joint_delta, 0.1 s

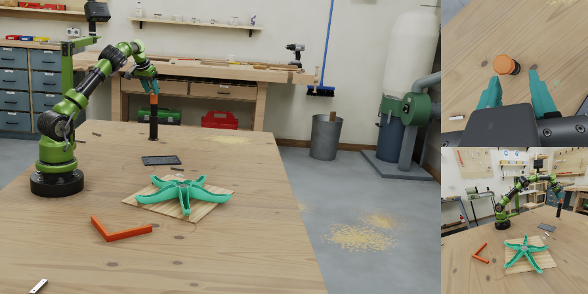R joints -50 46 47 58 -68 74 12, 216 592 239, 26 41 -88, 86 -52 1, 40. Camera 527 -1404 626, 1 95 -30, 100 2 7

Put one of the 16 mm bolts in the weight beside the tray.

R607458549627542405471471
